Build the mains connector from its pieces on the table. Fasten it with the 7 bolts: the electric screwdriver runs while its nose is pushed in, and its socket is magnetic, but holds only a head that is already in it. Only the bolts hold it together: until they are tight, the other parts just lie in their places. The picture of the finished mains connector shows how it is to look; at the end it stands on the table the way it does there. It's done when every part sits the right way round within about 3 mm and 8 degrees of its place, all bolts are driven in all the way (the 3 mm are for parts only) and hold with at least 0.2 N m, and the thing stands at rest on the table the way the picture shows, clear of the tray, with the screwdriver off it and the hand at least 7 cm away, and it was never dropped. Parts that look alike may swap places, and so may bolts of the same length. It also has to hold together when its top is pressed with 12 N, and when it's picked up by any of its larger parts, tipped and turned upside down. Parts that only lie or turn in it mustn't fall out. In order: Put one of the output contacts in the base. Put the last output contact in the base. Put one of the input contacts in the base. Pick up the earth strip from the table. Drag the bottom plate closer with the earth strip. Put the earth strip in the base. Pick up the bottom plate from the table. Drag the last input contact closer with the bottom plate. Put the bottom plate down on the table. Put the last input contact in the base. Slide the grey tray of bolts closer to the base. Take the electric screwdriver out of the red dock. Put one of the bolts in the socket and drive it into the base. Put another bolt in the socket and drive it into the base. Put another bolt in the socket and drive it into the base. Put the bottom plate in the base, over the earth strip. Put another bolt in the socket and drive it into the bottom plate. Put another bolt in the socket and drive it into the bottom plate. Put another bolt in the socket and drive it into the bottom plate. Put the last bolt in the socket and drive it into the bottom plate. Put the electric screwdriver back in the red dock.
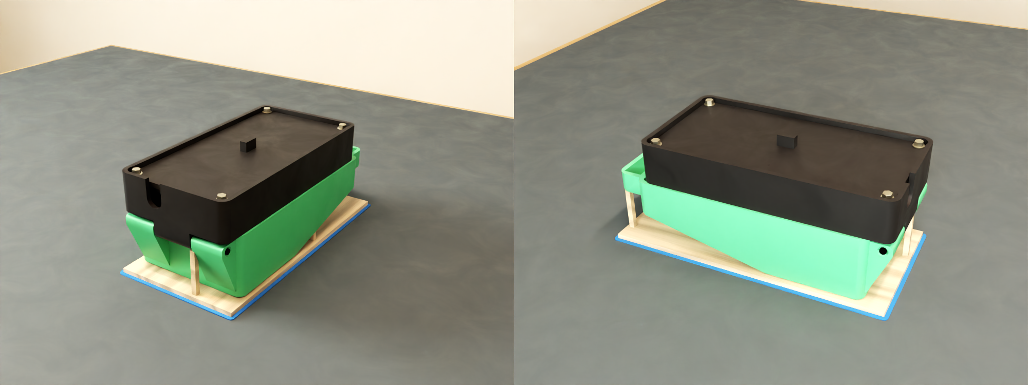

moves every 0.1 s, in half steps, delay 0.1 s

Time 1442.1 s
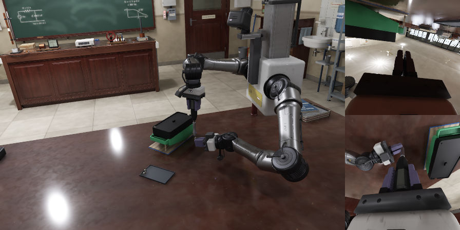C524 R515620543500600500417500556029e524583623 L516666543413521544455499411005e594641452

hold
hold
hold
L500500500
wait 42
L500500500500500500509
L497498499
L496494497503500501500
L493488495505500502500
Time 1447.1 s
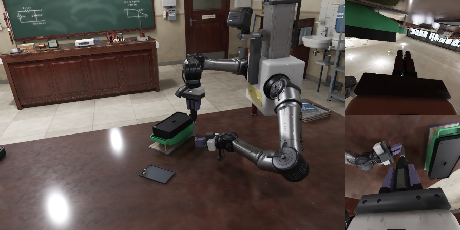C524 R515620543500600500417500556029e523584623 L516666543413521544454499411005e594641452

L491486496505500502500
L494488497
L497490499501500502500
L498492501
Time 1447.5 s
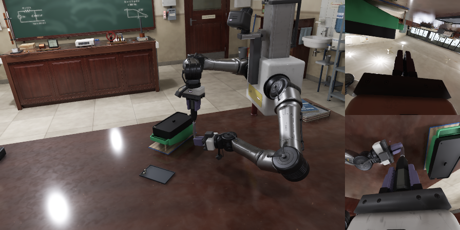C524 R515620543500600500417500556029e523584623 L515664543413519545454501411005e595640452

L498494501
L500490500
L500486500
L500484500501500502509
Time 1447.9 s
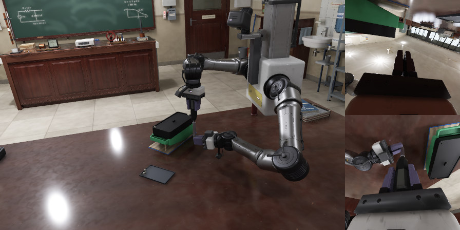C524 R515620543500600500417500556029e524583623 L515662543413519545454501411005e594639451

L500488500
R500504500 L500488500
L500490500
L500492500
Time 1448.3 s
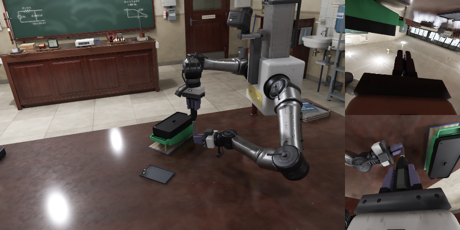C524 R515619543500600500417500556029e524583623 L515660543413519545454502411005e594639451

L498494501
hold
hold
L497494499503500510500
L498494501508500518500
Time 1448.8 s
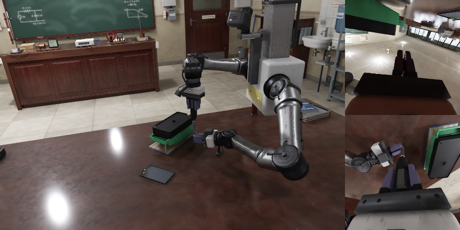C524 R515619543500600500417500556029e524583623 L514660543413519545454502411005e594638451

L497494502511500524500
L497494502511498524500
L498496501507498517500
hold
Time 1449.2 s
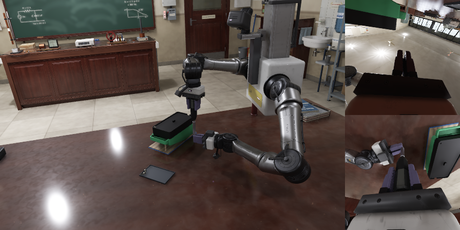C524 R515619543500600500417500556029e524583623 L514659543411502546454500411005e598646454

L498498501
L496498500
L497498499
L501498497
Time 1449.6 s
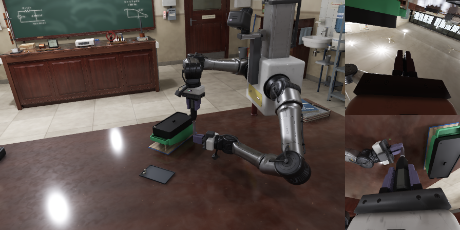C524 R515619543500600500417500556029e524583623 L514659543411500545455500411005e598646454

R500504500499498498500 L502500499
L501504502
L499506503
hold
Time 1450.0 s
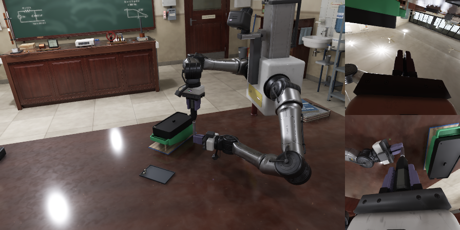C524 R515620543500600500417500556029e524583623 L514660543411500545455500411005e598647454

hold
hold
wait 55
L500500500500500500514
L500500500500500500512
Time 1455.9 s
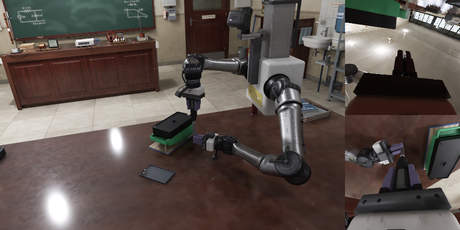C524 R515620543500600500417500555029e523584623 L514660543411500545455500411005e598647454

hold
hold
R500500500
hold
L503500498
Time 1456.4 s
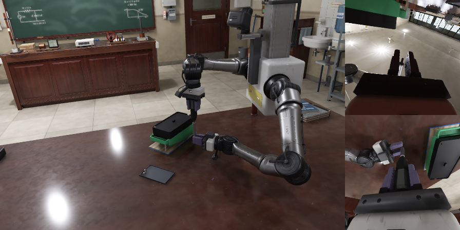C524 R515620543500600500417500556029e523584623 L514660543411500545455500411017e598647454

R500496500 L516500491
R500494500 L528500484502500499507
R500492500 L536500478504500495500
R499492498 L532500475510500490500
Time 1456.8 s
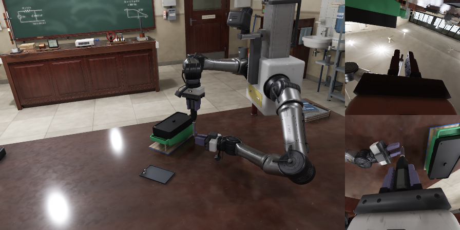C524 R515620543500600500417500555029e523583623 L519660540411501545455502411017e603644451

R499490498 L517502477518500483500
R500490500 L501502481523498480500
R501490502 L494504485526498476500
R501490502 L490504487528498475500e495482491
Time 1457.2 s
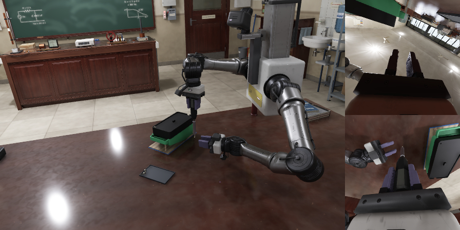C524 R515618542500600500417500556029e524583623 L521661536411505545457519412024e606640449

R500490500 L488502486528496475500
R499490498 L487502485527494474500
R499488498 L488504484528494473500
R500490500 L489504485529494474500
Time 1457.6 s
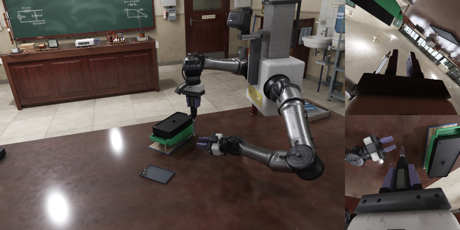C524 R515616542500600500417500556029e524582623 L519662533411513545465544417024e605637448

R500490500 L489504485528494475500
R500492500 L488504486528494475500
R500490500 L487504485527492474500
R500490500 L488502484527492474497
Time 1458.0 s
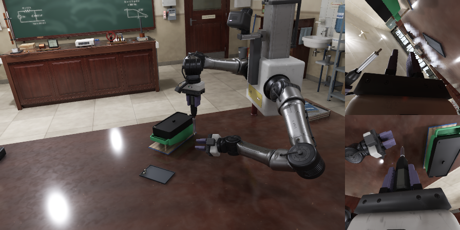C524 R515615543500600500417500555029e524581623 L516663530413522544482568430024e605634447

R498490501 L489502485526490476509
R498492501 L489504485526490476500
R495492503 L489504485527490474500
R493494504 L487502485527490474500
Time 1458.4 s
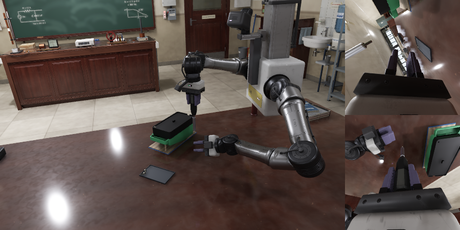C524 R514613543500600500417500555029e525580623 L514663527415529543500583444021e604631446

R491496508 L487502485526488476500
R490498510 L488504486526486476500
R488500511 L490504487525486475500
R489500509 L490502487525488475500
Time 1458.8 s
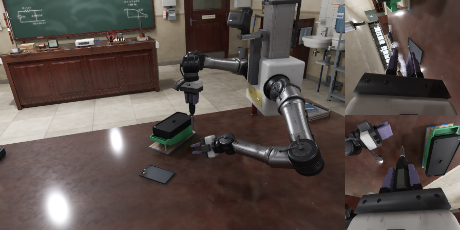C524 R512613545500600500417500556029e524581624 L511664524417537542521590462023e603629446

R489498509 L488502484526486476500
R489498509 L488504484524484477497
R490500510 L489504485523484476509
R490500510e499494510 L489504485525484475500
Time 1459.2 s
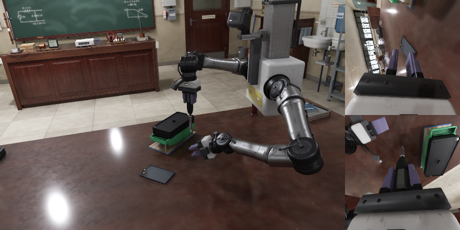C524 R510613546500600500417500555029e524581626 L509665521419543540537590479023e603628445

R490498510 L489504485524484477500
R489498509 L489504485524482477497
R490500510 L489502485523482476500
R488500511 L488502486523482476500
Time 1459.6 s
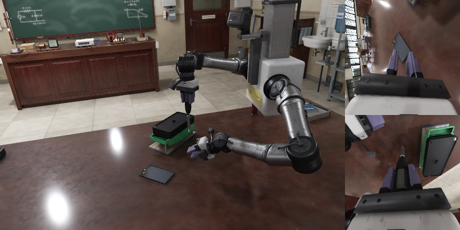C524 R508613549501600500417500555029e523580628 L506666517423551539556583504022e601626445

R487498510 L488502486521480477500
R487498510 L488502486522480478500
R490498510 L489504485522480478500
R490500510 L489504485521478477500
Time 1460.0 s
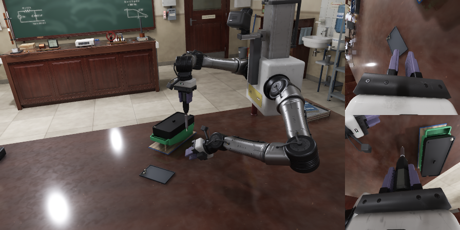C524 R505613551500600500417500556029e523581629 L504666514426556537566572523019e600626445

R490500510 L489502485521478477500
R487498510 L488502484522478478504
R487498510 L488502484521478479500
R489498509 L489502485520476478500
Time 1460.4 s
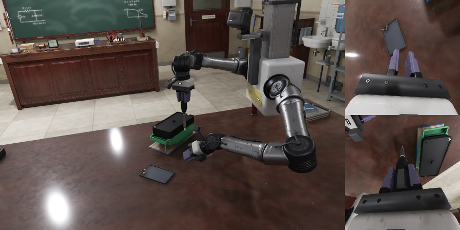C524 R503613553500600500417500556029e522581631 L502667511430562535571555545019e598626446

R490498510 L489502485520476478500
R490498510 L489504485520476478503
R490498510 L489504485518474479500
R489500509 L489502485519474480500
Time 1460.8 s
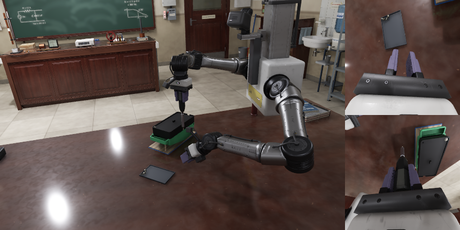C524 R501613555500600500417500556029e522581632 L500668508435569532568535564022e597627446

R489500509 L489502485519474480497
R490498510 L491504484518474479496
R488498511 L491502484516474480500
R490498510 L490502487514476483500
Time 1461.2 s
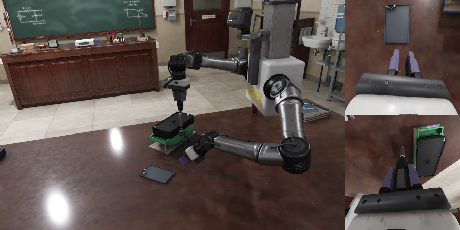C524 R499613557500600500417500555029e521582634 L498668504440574530558515580018e594628447

hold
R498498501
L502500499500500500500
hold
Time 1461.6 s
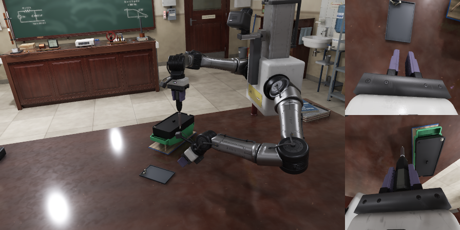C524 R498613558500600500417500556029e521582635 L497669503441576528552508585018e593628447

hold
hold
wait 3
R497498502 L495500496504494495500
R492500507 L491502491509482488500
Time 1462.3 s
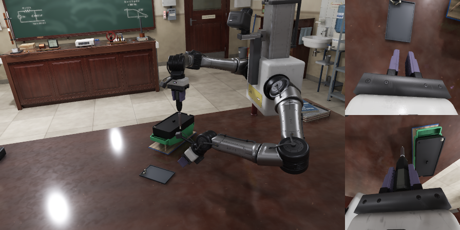C524 R498613558500600500417500555029e521582635 L497669503442576528551508585018e593628448

R489500509 L489502488514474483500
R487500510 L488502486517472481500
R487498510 L489502485516470480500
R489498509 L489502485514470481500
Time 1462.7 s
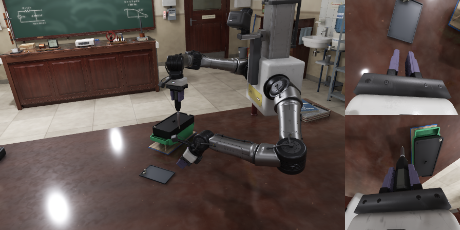C524 R495614560501600500417501556029e521582636 L495669500446580526535493593018e590630449

R490498510 L489502485513470482500
R490498510 L489502485513470482500
R488498511 L489502485513468482500e485498506
R488498511500502500500 L488502484512468484500
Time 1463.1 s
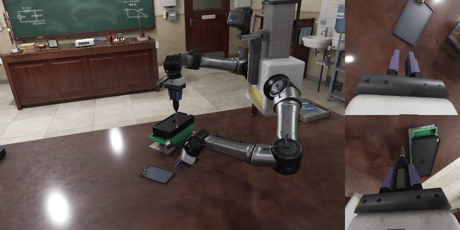C524 R493614562500600500417500555029e520582637 L493670498451584523514481597018e588631450

R487498510 L488502484512468484500
R489500509 L491504484511468482500
R490498510 L491502484511468482497
R490498510 L489502485509468483496
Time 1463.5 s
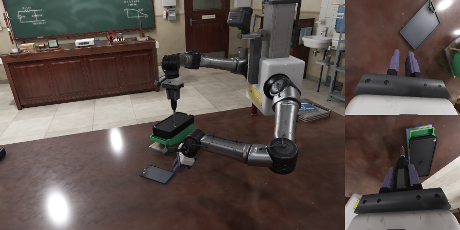C524 R491614564501600500417501556029e520582638 L491670494457588520488472595018e585631451

R489498509 L489502485509468483509
R487500510 L489502485509466483500
R488500511 L489502485507466484500
R490500510 L489502485507466484500
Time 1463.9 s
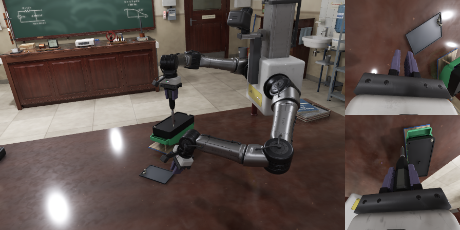C524 R488614566501600500417501556029e520583640 L489671491463592517462469587014e581632453

R490498510 L489502485506466485500
R487498510 L488502484506466485500
R487498510 L489502485506466485500
R489500509 L489502485507466487500
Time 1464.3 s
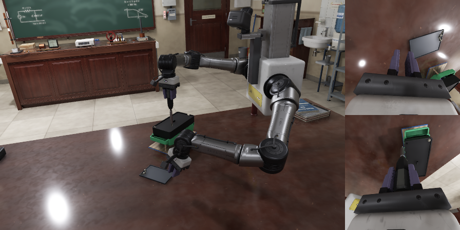C524 R486614568501600500417501556029e520583641 L487671488470594513438470573017e577633455

R491504508 L489502485505466488497
R492508507 L489502485504464486496
R494510506 L489502485503464485509
R494510506 L489500485502464487500
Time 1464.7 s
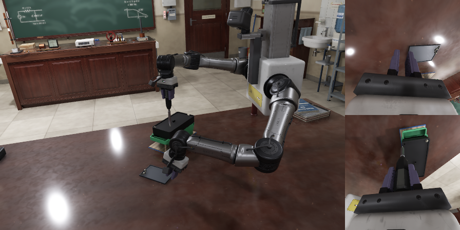C524 R484615570500600500417500556029e519584642 L484672484476597510419475552017e574634458

R494510506 L489502485502464487500
R496508505e500498504 L491502484502464487500e480494509
R497508502 L489502485500466488500
R497506502 L489500485499464489500
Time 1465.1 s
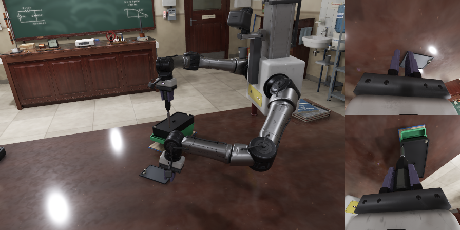C524 R483618571501600500417501556029e519585643 L482672481484599506405483525016e568633461

R498508501 L490502487499464489497
R501508502 L489502485499464489509
R500506500 L491502484499464489500
R498506501 L491500484499464489500
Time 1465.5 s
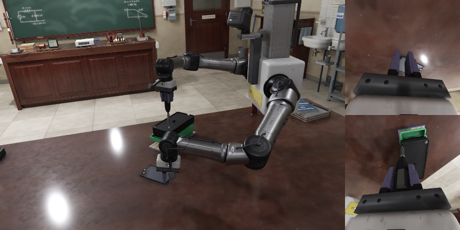C524 R483620571500600500417500556029e519586643 L480673478490599503401490502013e565633463

R500506500 L489500485497464490500
R500506500 L489502485497466490500
R500504500 L491502489498472492500
R500504500 L494500490497480495500
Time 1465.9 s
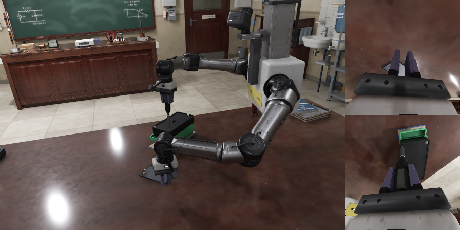C524 R483621571500600500417500556029e519587644 L478673475498600499404498473015e560633467

L497500495498488497500
hold
L500500500500498500503
hold
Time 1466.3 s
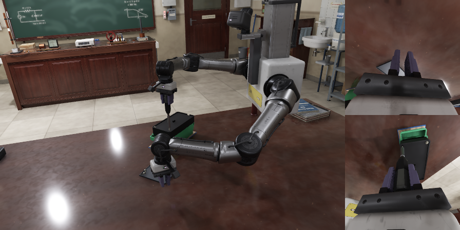C524 R483622571500600500417500556029e519587644 L478673474500600498406500466015e559633468

hold
L500500500500502500497
hold
hold
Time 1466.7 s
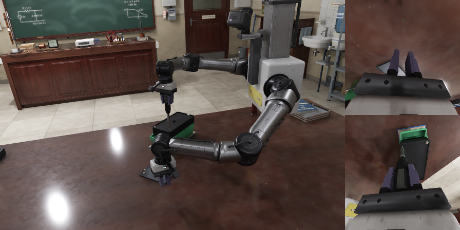C524 R483622571500600500417500556029e519587644 L478673474500600498406499466018e559633468

hold
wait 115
R497500499
R497504499
R497506499
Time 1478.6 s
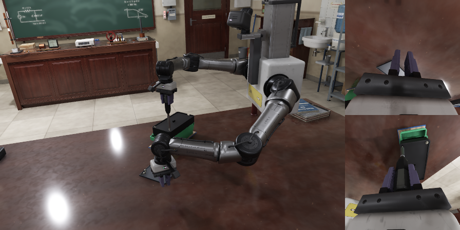C524 R482622571500600500417500556029e519587644 L478673474500600498406499466015e559633468

R500506500
R500506500
hold
R498502501
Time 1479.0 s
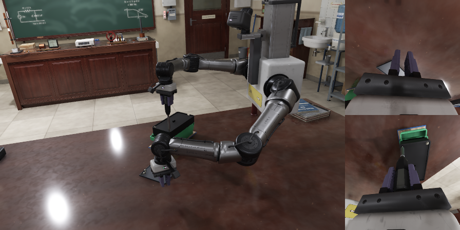C524 R482624571501600500417501556029e519588644 L478673474500600498406499466015e559633468

R500504500
R500506500
R500504500
R500504500
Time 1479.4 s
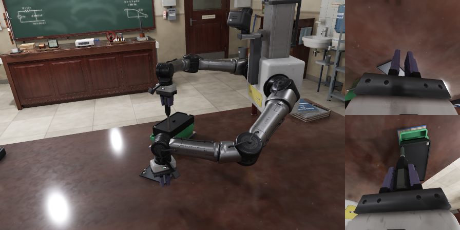C524 R482625571500600500417500556029e518589644 L478673474500600498406499466015e559633468

R500506500
R498508501
R498508501
hold
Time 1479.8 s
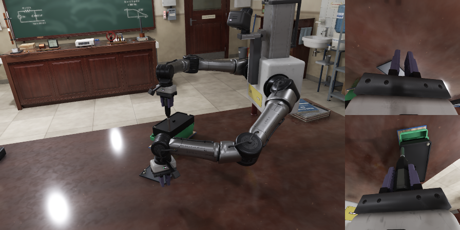C524 R482626571500600500417500556029e518590644 L478673474500600498406499466015e559633468

hold
hold
L500500500
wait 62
R500506500
R502510499
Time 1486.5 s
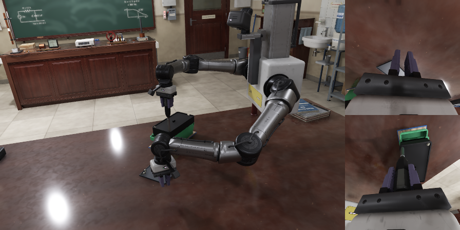C524 R482627571501600500417501556029e518590644 L478673474500600498406499466015e559633468

R502514499
R501516502 L500500500
R501516502
hold
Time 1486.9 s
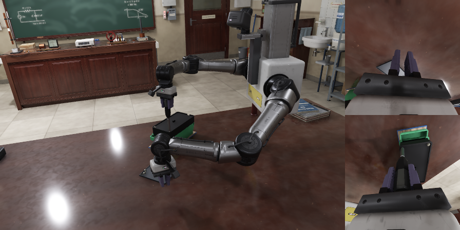C524 R482628571501600500417501556029e518591644 L477673474500600498406499466015e559633468

R502516499
hold
hold
hold
